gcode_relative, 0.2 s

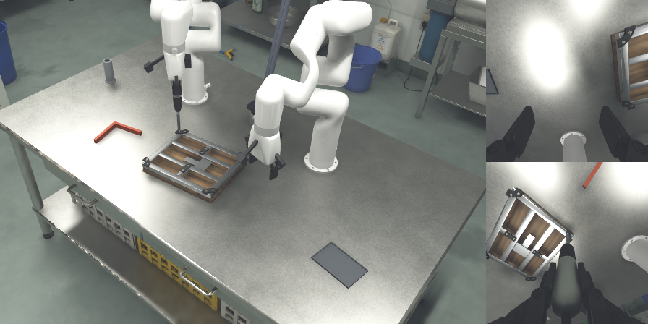R 319 -159 1012, 1 0 -100, -67 -74 -1, 31. L 401 301 950, 1 0 -100, -18 -98 0, 89. Camera 1370 960 1989, -60 -46 -66, -63 78 3

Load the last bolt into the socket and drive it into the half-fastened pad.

T1 G91 G1 X0.2 Y-1.0 Z-3.8 A0.0 B0.0 C0.0 S0.0
